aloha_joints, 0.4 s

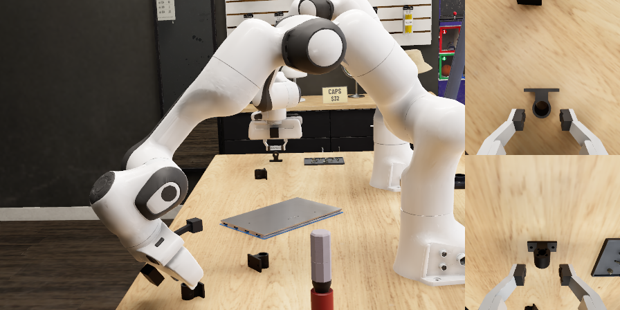R joints -22 28 -18 129 20 26 -147, 455 -719 56, 0 1 -100, -100 0 0, 42. L joints -24 42 3 100 11 72 -164, 576 521 46, -42 -39 -82, -69 73 0, 44. Camera 285 1829 600, 13 -97 -22, -99 -12 -5
[-0.416, 0.731, 0.051, 1.739, 0.194, 1.253, -2.865, 0.55, -0.392, 0.489, -0.315, 2.252, 0.351, 0.446, -2.562, 0.52]

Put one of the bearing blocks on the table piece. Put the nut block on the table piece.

[-0.416, 0.736, 0.052, 1.739, 0.195, 1.247, -2.865, 0.55, -0.395, 0.497, -0.309, 2.250, 0.355, 0.438, -2.564, 0.52]
